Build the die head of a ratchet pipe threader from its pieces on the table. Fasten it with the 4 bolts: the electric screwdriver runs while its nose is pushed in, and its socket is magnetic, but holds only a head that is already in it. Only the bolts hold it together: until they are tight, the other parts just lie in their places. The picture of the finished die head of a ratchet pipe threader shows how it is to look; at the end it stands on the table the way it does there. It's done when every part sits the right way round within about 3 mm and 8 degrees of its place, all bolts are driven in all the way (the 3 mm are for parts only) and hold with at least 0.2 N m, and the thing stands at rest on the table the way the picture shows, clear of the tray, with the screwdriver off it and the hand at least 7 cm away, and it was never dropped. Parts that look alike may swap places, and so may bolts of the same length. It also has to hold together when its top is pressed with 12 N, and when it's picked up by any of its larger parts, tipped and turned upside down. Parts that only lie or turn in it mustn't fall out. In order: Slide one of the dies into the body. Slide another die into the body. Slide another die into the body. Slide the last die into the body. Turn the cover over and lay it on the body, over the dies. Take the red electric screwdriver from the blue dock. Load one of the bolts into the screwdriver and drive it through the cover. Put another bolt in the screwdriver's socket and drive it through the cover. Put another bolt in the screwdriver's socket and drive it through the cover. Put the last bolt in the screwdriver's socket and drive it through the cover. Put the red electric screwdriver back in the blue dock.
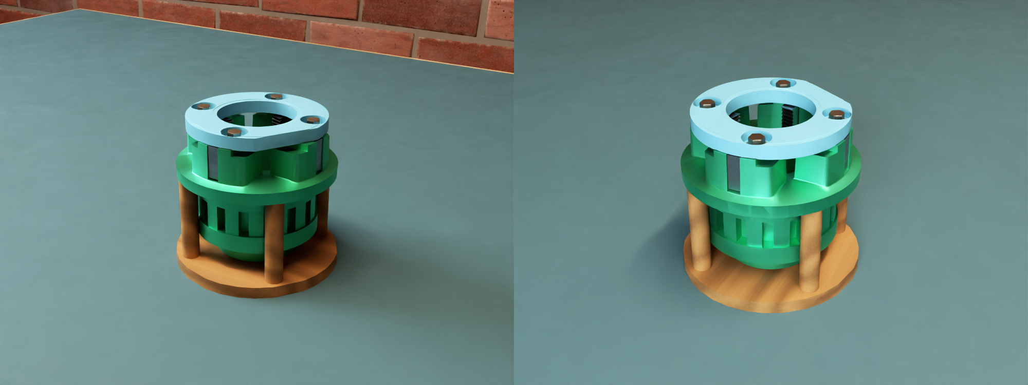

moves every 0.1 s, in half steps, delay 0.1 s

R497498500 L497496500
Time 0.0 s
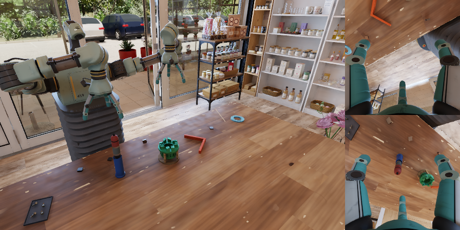C527 R428596444500600500581500559142t500418647i571541647m429541647e363550421 L496586526500600500419500441142t500582647i571459647m429459647e501561588

hold
hold
L496498501
hold
hold
hold
hold
hold
hold
hold
hold
L497496500
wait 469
R497498503500496500500t500502501i497498501m503498501
R500502508500490497500t500506502i492495503m508495503
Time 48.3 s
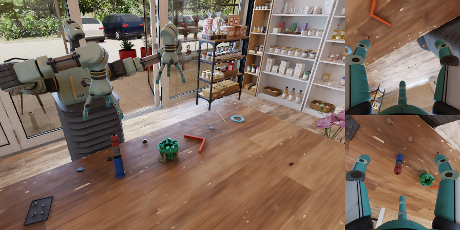C527 R428596444500600500581500559142t500418647i571541647m429541647e363550421 L496586527500600500419500441142t500582647i571459647m429459647e501561588

R507506515501478496500t500514504i482490505m518490505
R516514524501464493500t500524504i470483505m530483505
R524520532501450493500t500521503i473484503m527484503
R527524541501440490500t500521500i472484498m528484498
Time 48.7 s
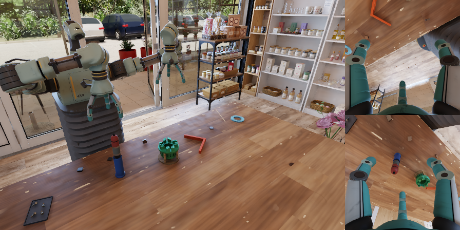C527 R430598446502600500573498568110t500433651i553531652m447531652e364551421 L496586527500600500419500441142t500582647i571459647m429459647e501561588

R530526544500432489500t500510498i487493497m513493497
R530528544498430487500t500514496i485492493m515492493
R530530544497430486500t500507496i494497495m506497495
R531532545497430486500t500496498i509505499m491505499
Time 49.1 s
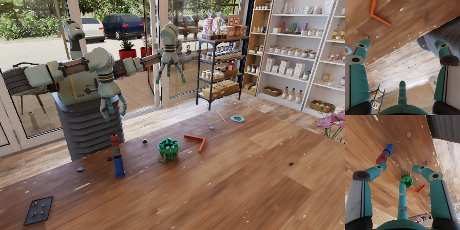C527 R436603454508600502540495592056t500454650i527516649m473516649e369555422 L496586527500600500419500441142t500582647i571459647m429459647e501561588

R533534546496430487500t500491499i518510500m482510500
R533538546496430487500t500486499i524514500m476514500
R532542548494432486500t500495499i512507499m488507499
R533546546493432485500i506503499m494503499
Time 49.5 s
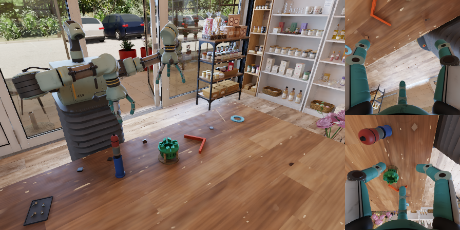C527 R442610462514599504495496600079t500449647i540523647m460523647e374559423 L496586526500600500419500441142t500582647i571459647m429459647e501561588

R531548545490432485500t500505500i497498500m503498500
R531550545490432485500t500505500
R530550546490432485500t500505500i496498500m504498500
R530548544489434483500t500505500i496498500m504498500
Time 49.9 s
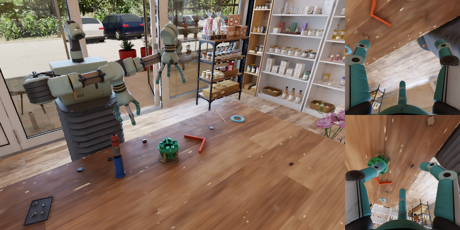C527 R449619471520598507453504588084t500450647i543525647m457525647e380565426 L496586527500600500419500441142t500582647i571459647m429459647e501561588

R531550542489434483500t500510493i491495493m509495493
R533550544486434483500t500507499i491495499m509495499
R533556546486434483500t500515497i482489496m518489496
R532558548484434482500t500521492i475485489m525485489
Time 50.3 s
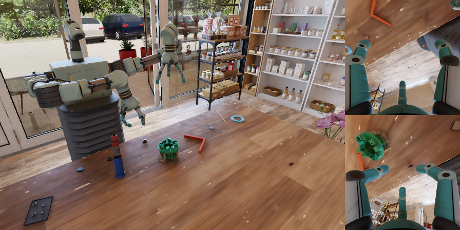C527 R456628479526596509422515560064t500460643i535520643m465520643e386571429 L496586527500600500419500441142t500582647i571459647m429459647e501561588

R530566546483434480500i478487488m522487488
R531570545480434480500t500513492i484491489m516491489
R531574542480434480500t500507494i491495486m509495486
R533574541480436480500t500503493i501501494m499501494
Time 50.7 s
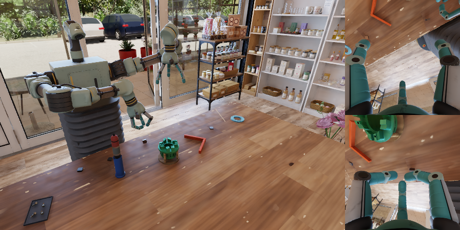C527 R462641487533594511407530521012t500481635i510505633m490506633e392577433 L496586527500600500419500441142t500582647i571459647m429459647e501561588

R530572538481440482500t500503492i500501495m500500495
R526566537483450483500t500510492i491496495m509495494
R517558528487462487500t500509496i492496496m508496496
R510548518491476492500t500500502i499500502m501501502
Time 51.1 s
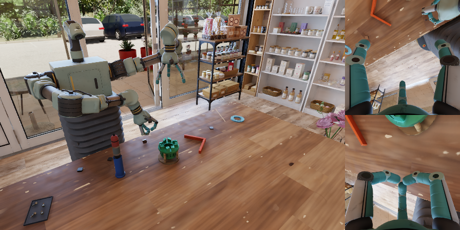C527 R468654495538592514410540480003t500488626i508504625m492503625e397585438 L496586527500600500419500441142t500582647i571459647m429459647e501561588

R503536508496488496500t500492506i508505506m492506506
R500524503t500490506i511506506m490507507
R499512501
R497504500i505503502
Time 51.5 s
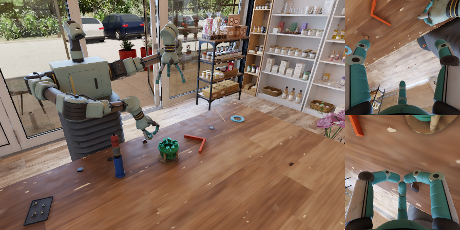C527 R470662497540591514415542469014t500484631i512507630m488507630e399590441 L496586527500600500419500441142t500582647i571459647m429459647e501561588

hold
Rm499501500
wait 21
R493498501
R489498503
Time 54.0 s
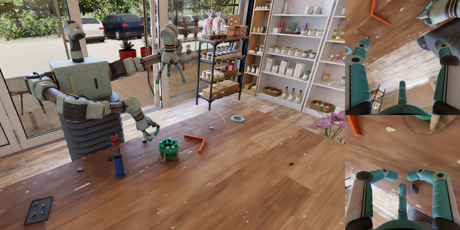C527 R470663497540591514415542469023t500480632i517510632m483510632e398591441 L496586527500600500419500441142t500582647i571459647m429459647e501561588

R477500506
R469500509500502500500
R463502512
R462502513
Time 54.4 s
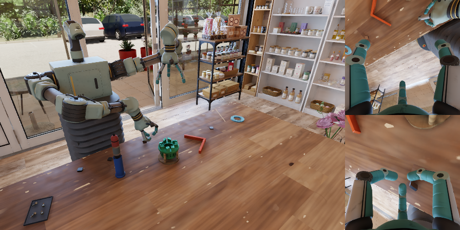C527 R467663498540591514415542469023t500480632i517510632m483510632e398591440 L496586527500600500419500441142t500582647i571459647m429459647e501561588

R466506512500502500500
R470510507
R480514506
R489518503
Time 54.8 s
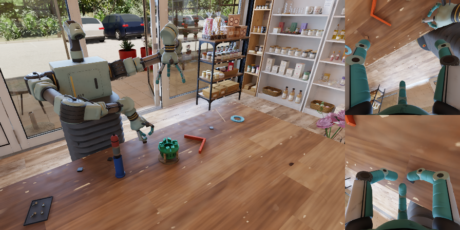C527 R461665500540591514414542471023t500480632i517510632m483510632e396592438 L496586527500600500419500441142t500582647i571459647m429459647e501561588

R494518503
R497520503
R497514503
R499510501
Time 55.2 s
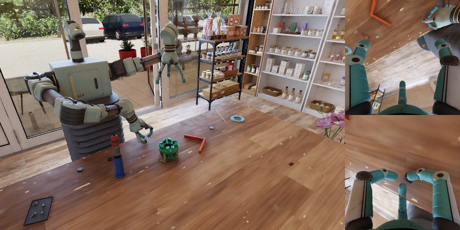C527 R460668500540591514414542471023t500480632i517510632m483510632e396595438 L496586527500600500419500441142t500582647i571459647m429459647e501561588

R497504500
hold
hold
hold
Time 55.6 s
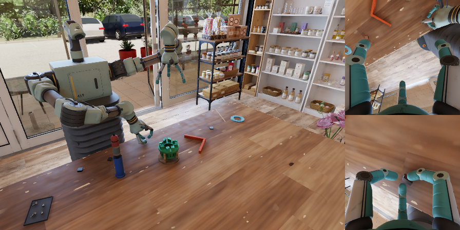C527 R460670500540591514414542471023t500480632i517510632m483510632e396596439 L496586527500600500419500441142t500582647i571459647m429459647e501561588

hold
Rt500501500
Rt500505500i496498500m504498500
hold
Rt500504500i496498500m504498500
Rt500504500i496498500m504497500
Rt500504500i496498500m504497500
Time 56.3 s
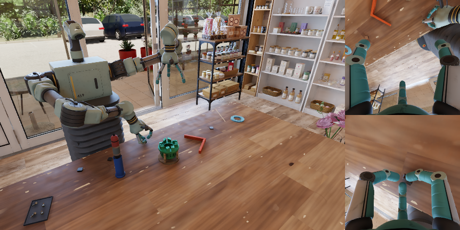C527 R460670500540591514414542471015t500485632i514508632m486508632e396596439 L496586527500600500419500441142t500582647i571459647m429459647e501561588

Rt500504500i496498500m504497500
Rt500504500i496498500m504498500
Rt500504500i501500500m500501500
Rt500504500i500501499m500501499
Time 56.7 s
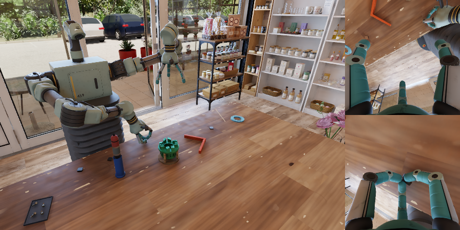C527 R460670500540591514414542471006t500490632i511506633m489505633e396596439 L496586527500600500419500441142t500582647i571459647m429459647e501561588

Rt500505500i500501499m500501499
Rt500500499i496498498m504498498
Rt500501497i493496496m507496496
Rt500502497i491495495m509495495
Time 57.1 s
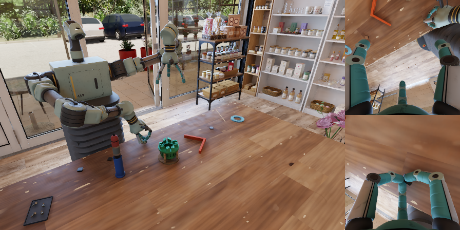C527 R460670500540591514414542471004t500494632i511506633m490506633e396596439 L496586527500600500419500441142t500582647i571459647m429459647e501561588

hold
Rm509498495
hold
hold
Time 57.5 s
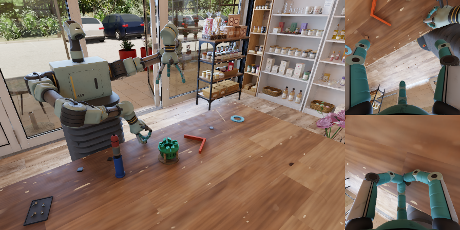C527 R460670500540591514414542471003t500493631i511505633m490503633e396596439 L496586527500600500419500441142t500582647i571459647m429459647e501561588

hold
hold
hold
Ri492496494m510499494
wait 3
Rm510500494
Ri492495494
hold
Rt500502499
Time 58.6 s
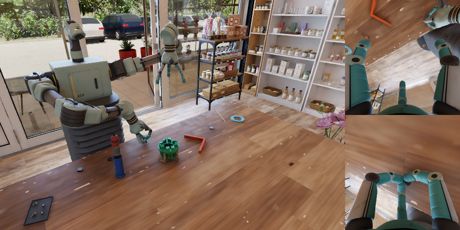C527 R460670500540591514414542471003t500493631i511505633m490503633e396596439 L496586527500600500419500441142t500582647i571459647m429459647e501561588

hold
hold
hold
Rm510500494
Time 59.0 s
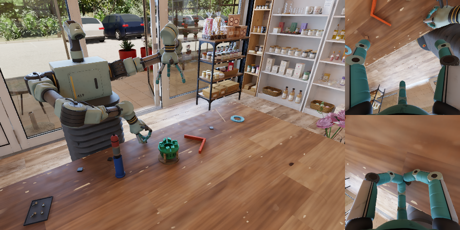C527 R460670500540591514414542471003t500493632i511505633m490504633e396596439 L496586527500600500419500441142t500582647i571459647m429459647e501561588

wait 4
Ri491496493
hold
hold
hold
Rm511500493
hold
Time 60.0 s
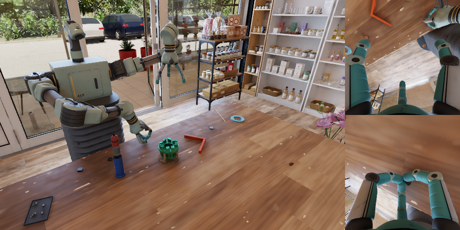C527 R460670500540591514414542471003t500493632i511505633m490504633e396596439 L496586527500600500419500441142t500582647i571459647m429459647e501561588

hold
Rt500501500
hold
hold
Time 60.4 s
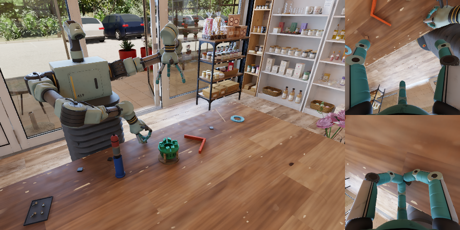C527 R460670500540591514414542471003t500493632i511504633m490504633e396596439 L496586527500600500419500441142t500582647i571459647m429459647e501561588

Ri490496493
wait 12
Ri490496492
Rt500501500
hold
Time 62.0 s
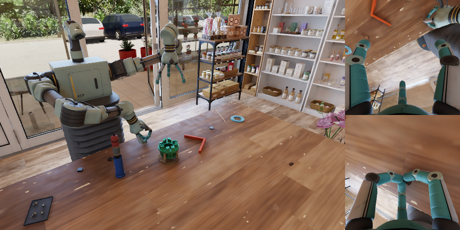C527 R460670500540591514414542471003t500493632i511504633m490504633e396596439 L496586527500600500419500441142t500582647i571459647m429459647e501561588

hold
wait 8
Ri489497492
hold
hold
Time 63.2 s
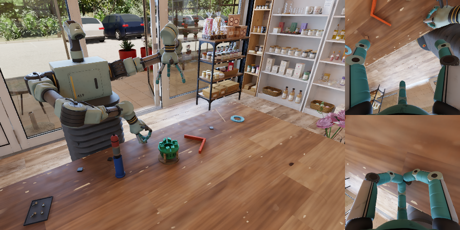C527 R460670500540591514414542471003t500493632i511504633m490504633e396596439 L496586527500600500419500441142t500582647i571459647m429459647e501561588

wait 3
R497492500
R497484500 L496498499t500499500i499501500m501501500
R499472499 L496500499499500501500
R499462499499500499500 L496500496497500503500e500500503
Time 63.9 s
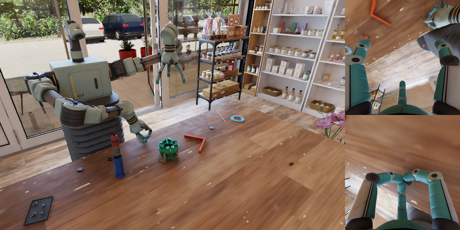C527 R460669500540591514414542471003t500493632i511504633m490504633e396595439 L496586526500600500419500441142t500582647i571459647m429459647e501561588

R497452497499494496500 L496502496496498504500t500499500
R494446494497486492500 L494502494496498504500i499500500m501500500
R490448487494470486500 L493504496496498504500t500496501i494503502m506503502
R487454479491458480500 L494502494497498506500t500499500i499500500m501500500
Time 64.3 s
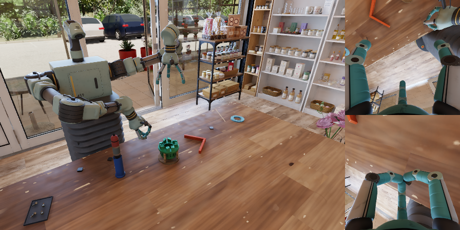C527 R460662500541590514416544467003t500493632i511504633m490504633e395590437 L496587526498600498420497440142t500580647i570460647m430460647e501561588

R486460472488446472500 L494502494t500496501i496503502m504503502
R483462469486440466500 L494502494497498506500t500501499i502499499m498499499
R480464469483438463500 L494504494496498504500t500497501i496502501m504502501
R480466469480440461500 L494504494496498504500t500494502i491505502m509505502
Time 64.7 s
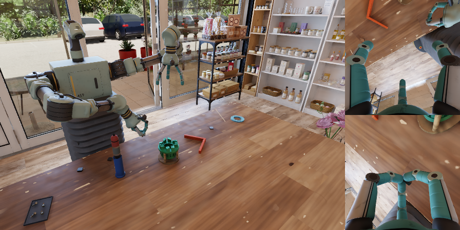C527 R458654495550584522438552441003t500493632i511504633m490504633e388585429 L495588524495600496421493440137t500577647i566462648m434462648e501563588

R480466469478440459500 L493504496496498504500t500488502i485509503m515509503
R481466468477442458500e443472464 L494506494496498504500t500487502i484509503m516509503
R480466466476444456500 L491510489494498509500t500481501i476514500m524514500e503514500
R480468469474446455500 L491518480490496516500t500488500i485509499m515509499
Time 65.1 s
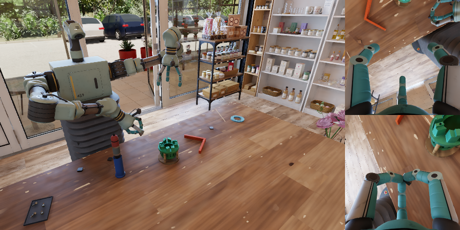C527 R456648490559574532479553417003t500493632i511504633m490504633e377581421 L494589523492599493422489439110t500566649i553469651m447469651e502565588

R481464470471448452500i488497492 L487526465483492526500t500484498i481511496m519511496
R480470472470452451500e442508471 L481544451476490538500t500483496i482510494m517510494
R481470470468454449500e435526469 L473558437471486550500t500490497i492505496m508505496e504562510
R481470468468456449500e432534472 L467566428465484558500t500499499i505497499m495497499
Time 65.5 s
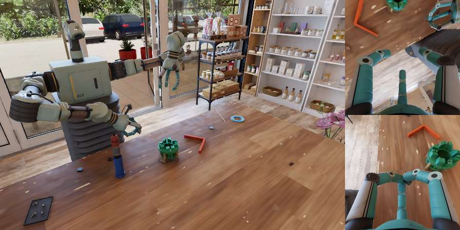C527 R453642484567562541522536410003t500493632i511504633m490504633e366578416 L492595517478596484427473438059t500545648i529483647m471483647e502570588

R480474469467458448500 L465576424464482563500t500507500i515491501m485491501
R481464470466460444500e436530479 L467574422462484567500t500497500i506496501m494496501e499560513
R483464472464464442500 L467574422464484568500
R481470470464468442500i488498492 L464574423467486568500t500497500i497502500m503502500
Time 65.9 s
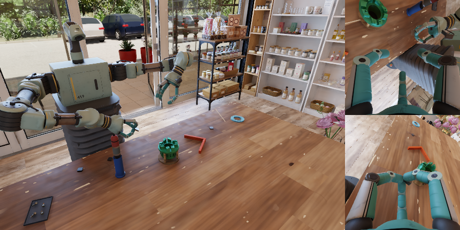C527 R450636479573548549554504416003t500493632i511504633m490504633e354584411 L486608503447576462451436441070t500545647i536479647m464479647e502583591

R484470470464470442500 L463572421471488564500t500495500i496503500m504503500
R486472472466474444500 L461568423474492558500t500492500i493504500m507504500
R494478480470478451500e475522497 L457556430479494547500t500498499i497502499m503502499
R503486491477484461500 L453542440483494534500t500490497i486508496m514508496e500562455
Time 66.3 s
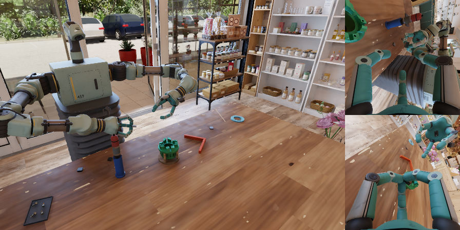C527 R448631473577532554563465431003t500493632i511504633m490504633e344589409 L479620488426540447486413453057t500536647i531482647m468482647e503593587

R514490506486490475500 L450522457490496518500t500480493i475514489m525514489
R520500517491496486500 L453514471494498509500t500473490i469518483m531518483
R519498518 L463502483t500479491i476514486m524514486
R514500514 L474500489t500512507i517491510m484490510
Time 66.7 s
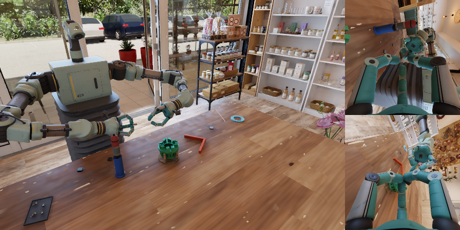C527 R450629473578524558560446441003t500493632i511504633m490504633e344593409 L470626479422524442502409460007t500516640i508495637m492495637e503602581

L483498494
Li517488509m483488509
Lt500504500
Lt500500499
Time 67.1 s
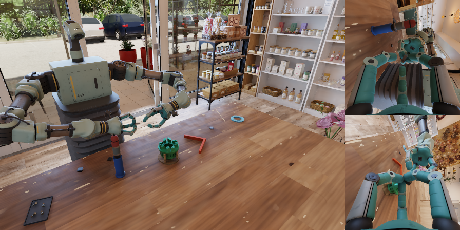C527 R452629475579524557559445441003t500493632i511504633m490504633e346595410 L467626477422523442502408460035t500527647i522488646m479487646e503603580

Lt500500499
Lt500501501
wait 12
Rt501500500
hold
hold
hold
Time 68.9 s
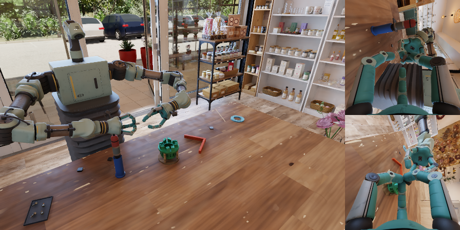C527 R452629475579524557559445441003t500493632i511504633m490504633e346595410 L467626477422523442502408460040t500528647i524486647m476486647e503603580

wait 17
Ri488498492
hold
hold
hold
hold
hold
hold
hold
hold
hold
hold
hold
hold
hold
Rm510499494
hold
hold
hold
hold
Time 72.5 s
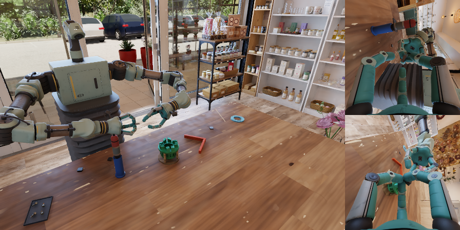C527 R452629475579524557559445441003t500493632i511505633m490504633e346595410 L467626477422523442502408460040t500528647i524486647m476486647e503603580

hold
hold
Rm511500494 L497498500
L494500500503502500500
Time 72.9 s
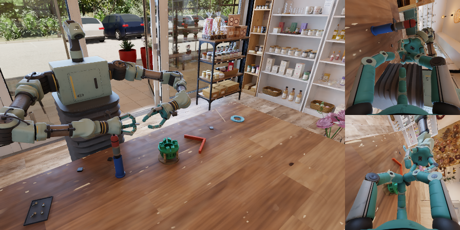C527 R452629475579524557559445441003t500493632i510505632m490503633e346595410 L467626477422523442502408460040t500528647i524486647m476486647e503603580

Rt500504497i491496494m510501495 L491504497504504501500
L483510494507508504500
R499498501t500501498i490497493m511501494 L476516493511510506500
Rt500500499 L472514492511510506500
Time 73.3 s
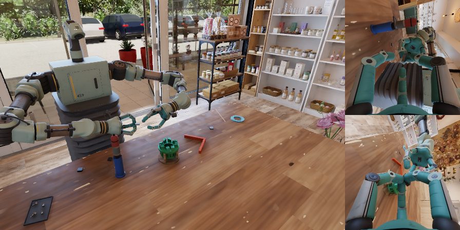C527 R452629475579524557559445441003t500494631i510506633m490504633e346595410 L466627477420524445502409458040t500528647i524486647m476486647e503603578

L470510490507508504500
Rt500503498i492495494m509497494 L470506490
Rt500503498 L470502490501502501500
L476498493
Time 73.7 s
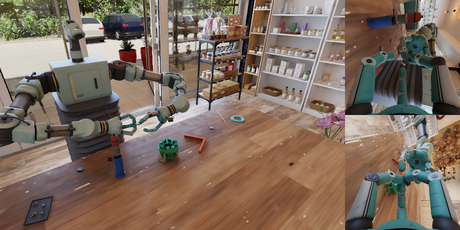C527 R452630475579524557559445441003t500494631i510506633m490503633e346595410 L461630475417524450503412453040t500528647i524486647m476486647e503605574

Rm508498495 L483496494
Rm508499495 L489496497
hold
hold
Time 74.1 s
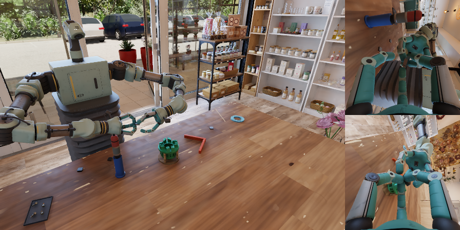C527 R452630475579524557559445441003t500494631i511505633m490503632e346595410 L458630474416524450503412453040t500528647i524486647m476486647e503606573

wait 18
Rm508500496
hold
hold
hold
hold
hold
hold
hold
hold
hold
hold
hold
hold
hold
hold
hold
hold
hold
Ri491496494
hold
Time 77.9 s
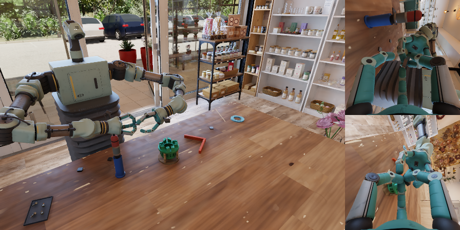C527 R452630475579524557559445441003t500494631i511505633m490503632e346595410 L458630474417524450503412453040t500528647i524486647m476486647e503606573

hold
hold
hold
Rm509501496
hold
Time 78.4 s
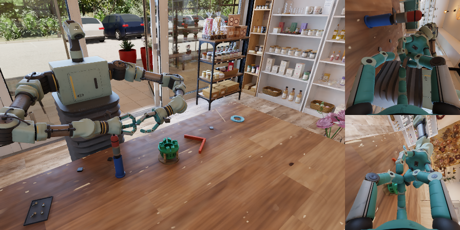C527 R452630475579524557559445441003t500494631i510506633m490503632e346595410 L458630474417524450503412453040t500528647i524486647m476486647e503606573

hold
hold
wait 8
L497500500506500503500
L497500500510502507500
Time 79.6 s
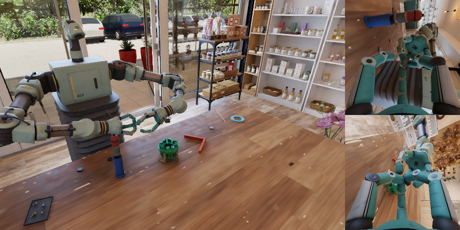C527 R452630475579524557559445441003t500494631i511506633m490503633e346595410 L458630474417524450503412453040t500528647i524486647m476486647e503606573

L497502500518504513500
L499500499524506515500
L497500500524506515500
L497500500518504513500
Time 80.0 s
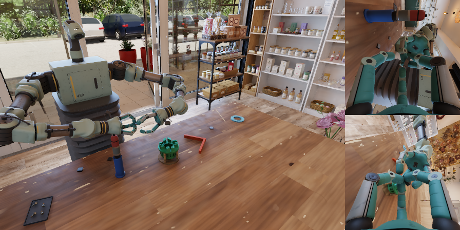C527 R452630475579524557559445441003t500494631i511506633m490503633e346595410 L458631474414523454508417444040t500528647i524486647m476486647e504606570

hold
hold
hold
L499496501500500500500
hold
